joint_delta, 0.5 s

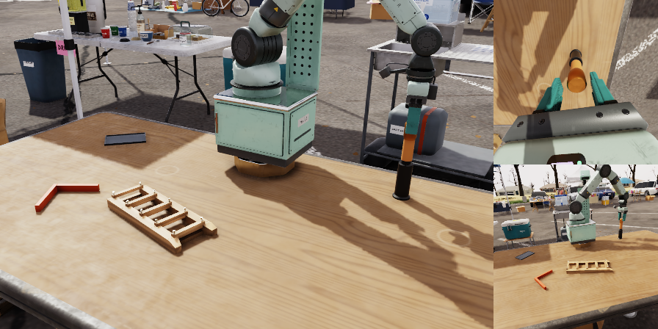R joints -73 37 22 105 -19 42 5, 1 444 213, -1 -1 -100, -98 -19 1, 53. Camera 1232 675 616, -78 -47 -40, -52 86 0

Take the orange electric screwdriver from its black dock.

R476558468509466431527495
